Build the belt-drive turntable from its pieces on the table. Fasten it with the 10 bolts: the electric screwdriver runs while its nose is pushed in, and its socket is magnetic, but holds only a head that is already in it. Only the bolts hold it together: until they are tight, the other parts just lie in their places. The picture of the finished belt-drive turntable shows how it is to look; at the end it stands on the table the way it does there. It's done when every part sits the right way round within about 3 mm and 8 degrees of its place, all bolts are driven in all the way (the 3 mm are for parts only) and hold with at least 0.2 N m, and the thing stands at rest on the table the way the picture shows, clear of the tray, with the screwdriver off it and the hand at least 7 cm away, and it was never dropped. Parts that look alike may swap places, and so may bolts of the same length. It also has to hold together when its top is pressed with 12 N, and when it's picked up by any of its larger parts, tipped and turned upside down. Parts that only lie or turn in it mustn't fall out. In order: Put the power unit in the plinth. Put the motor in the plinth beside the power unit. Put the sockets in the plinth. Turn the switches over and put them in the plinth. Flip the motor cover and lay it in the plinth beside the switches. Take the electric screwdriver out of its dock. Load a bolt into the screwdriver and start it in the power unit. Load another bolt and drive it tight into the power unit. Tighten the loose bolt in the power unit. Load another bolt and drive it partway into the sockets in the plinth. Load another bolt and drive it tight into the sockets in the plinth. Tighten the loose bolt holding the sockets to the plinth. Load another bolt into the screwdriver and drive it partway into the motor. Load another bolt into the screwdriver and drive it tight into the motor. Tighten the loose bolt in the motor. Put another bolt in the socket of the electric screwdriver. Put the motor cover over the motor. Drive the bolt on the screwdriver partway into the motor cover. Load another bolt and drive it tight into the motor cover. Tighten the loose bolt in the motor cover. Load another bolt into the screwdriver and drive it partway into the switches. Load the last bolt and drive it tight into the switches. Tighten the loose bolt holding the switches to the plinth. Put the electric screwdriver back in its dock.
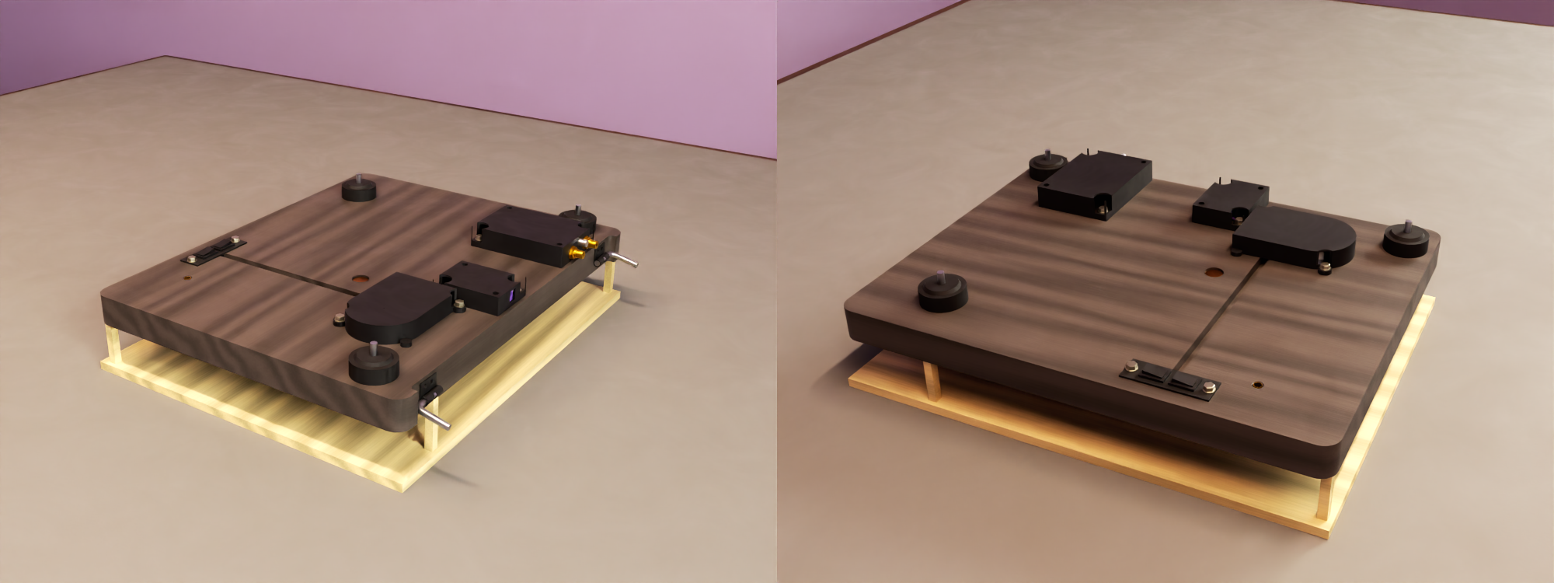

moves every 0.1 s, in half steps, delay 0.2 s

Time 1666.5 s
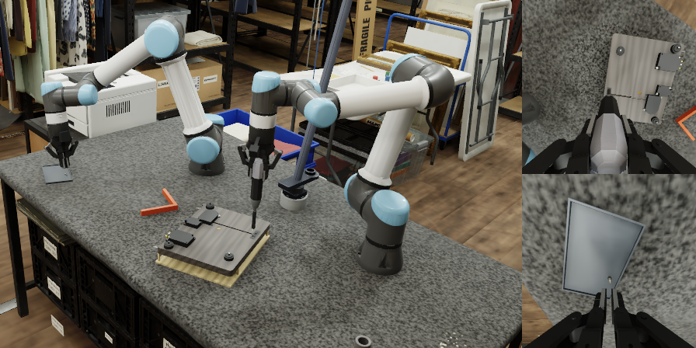C526 R334746733517596480575501567006 L513688627501600498403501524033

R507522495500486500500 L500522503
R507526495500484500500 L502518501
R507524495500484500500 L500510500
R504516495500488500500 L502506501
R503510497 L502504501
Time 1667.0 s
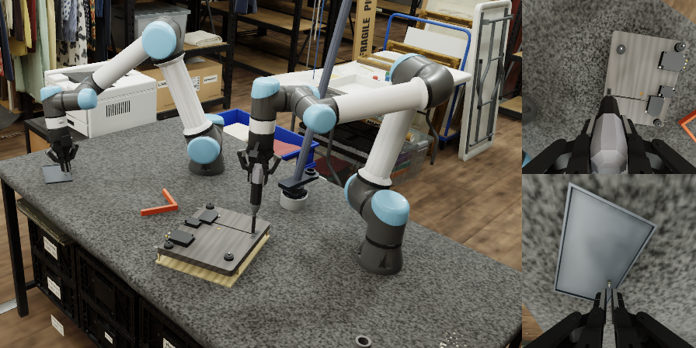C526 R335751732519596481567501574006 L513693628501600498403501524033

R501506498
R501506498 L500500500
R503506500
R503506500 L500500500
R503506500 L500500500
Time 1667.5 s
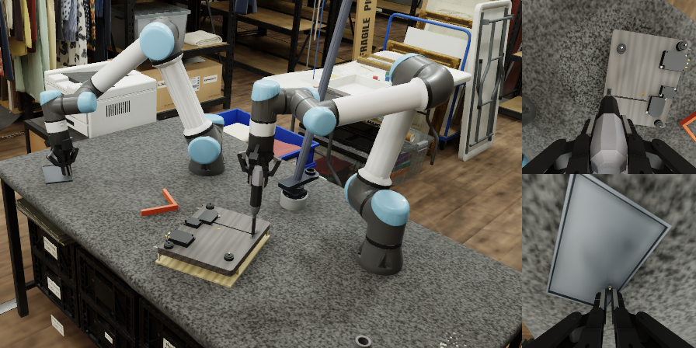C526 R336753731520596483563501578006 L513695628501600498403501524033

L500502500
R503506500
L500500500
R503506500500500500494
hold
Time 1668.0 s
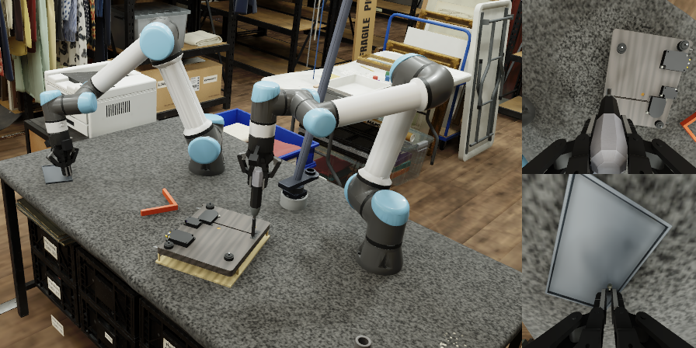C526 R336754731520596483563501578006 L513695628501600498403501524033

hold
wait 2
R501500498
R497498497
R491496498
R487498497
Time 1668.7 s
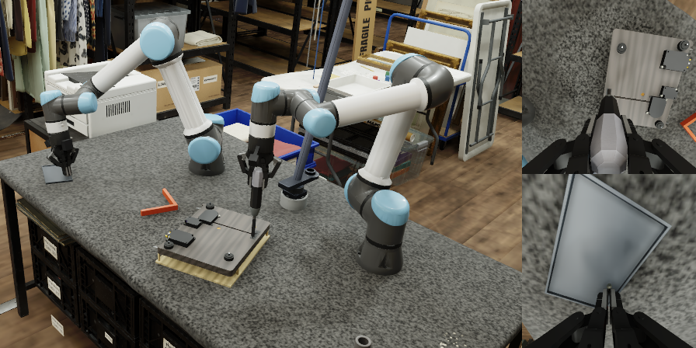C526 R336754731520597483563501578002 L513696628501600498403501524033

R486500495
R486502495
R489502498
hold
R497502500
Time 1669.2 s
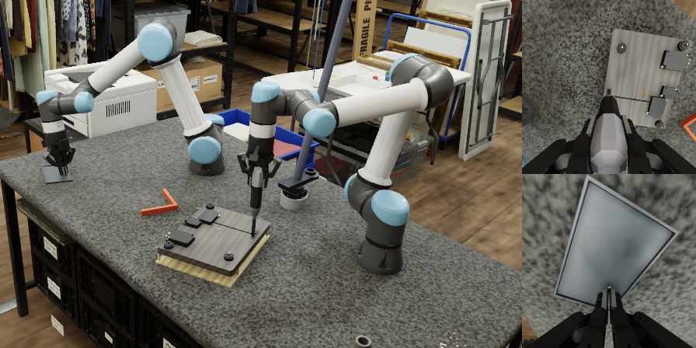C526 R333753730520596483563501578002 L513696628501600498403501524033

R497502500500500500514
R500502500500500500503
hold
hold
hold
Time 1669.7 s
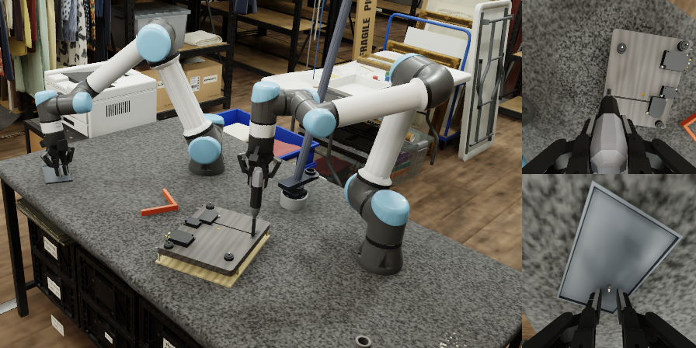C526 R332754730520596483563501578019 L513696628501600498403501524033

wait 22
L500498500
L500500500
L498502499
L497502500
L499502502
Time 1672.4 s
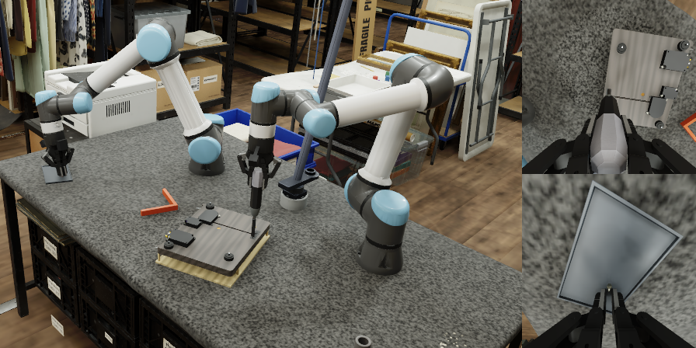C526 R332754730520596483563501578007 L513696628501600498403501524033

L500502500
hold
L498500499
L501498498
hold
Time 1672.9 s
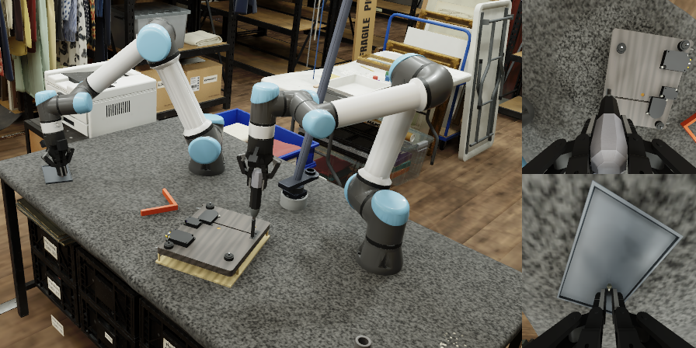C526 R332754730520596483563501578007 L512696628501600498403501524033

hold
L502500501
L500500503
L500498503
L499498502
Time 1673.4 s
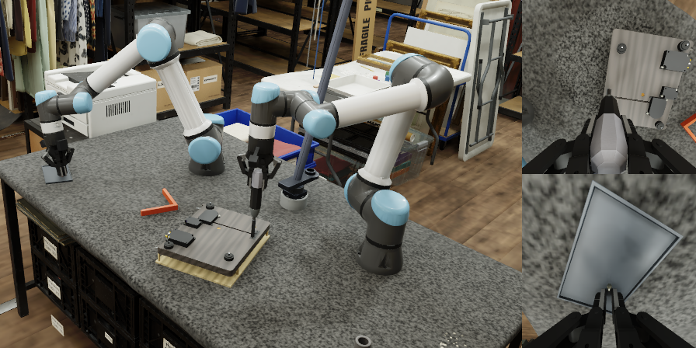C526 R332754730520597483563501578007 L513696628500600498403501524033

L497498500
hold
L498498499
hold
L500500497
